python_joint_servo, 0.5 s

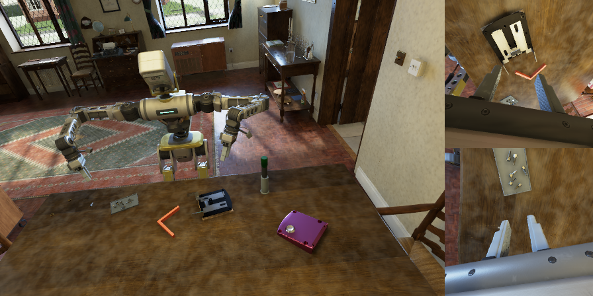R joints 74 96 -76 110 -78 75 -102, 357 -422 209, 16 24 -96, 90 37 24, 28. L joints 65 82 -52 119 -79 80 -73, 395 292 281, 25 -34 -91, 89 -28 35, 55. Torso joints 420. Base. Camera 1348 328 987, -82 -4 -57, 3 99 -11
right.servo_j([1.290, 1.676, -1.328, 1.914, -1.361, 1.316, -1.773])
right.gripper.move(0.028)
left.servo_j([1.136, 1.432, -0.900, 2.085, -1.378, 1.390, -1.277])
left.gripper.move(0.055)
torso.move(0.420)
base.move(0.000, 0.000, 0.000)

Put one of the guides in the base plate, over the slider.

right.servo_j([1.165, 1.712, -1.424, 1.678, -1.396, 1.228, -2.104])
